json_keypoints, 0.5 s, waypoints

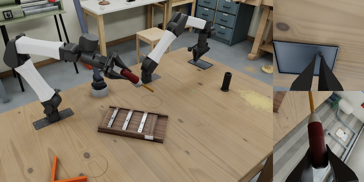R 321 -9 279, 74 62 -27, -35 69 63, 35. L 93 709 25, 0 1 -100, -100 4 0, 12. Camera 1027 -464 782, -67 47 -58, 59 81 -2
{"right": {"points": [232.8, -83.4, 311.6, 330.9, -28.3, 261.7, 311.8, 9.7, 296.2]}, "left": {"points": [92.9, 707.6, 144.7, 77.4, 709.2, 24.6, 109.5, 708.1, 24.7]}}

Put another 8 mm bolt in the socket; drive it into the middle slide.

{"right": {"points": [232.8, -83.4, 311.6, 330.1, -26.6, 263.3, 312.7, 8.0, 294.7]}, "left": {"points": [90.2, 708.9, 140.2, 74.4, 710.6, 20.2, 106.8, 709.3, 20.3]}}
